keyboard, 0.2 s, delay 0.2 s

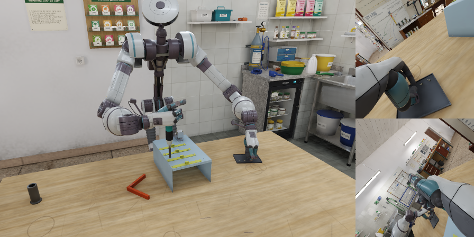R 8 380 1071, 61 -2 79, 79 -2 -61, 0, tips 84 118 98, 32 50 82, 7 49 83. L 407 737 1213, -3 100 -8, -9 7 99, 0, tips 24 -46 133, 27 -72 135, 9 -54 93. Base. Camera 752, 0 37 93, 100 1 0

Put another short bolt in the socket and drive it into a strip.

R> f3
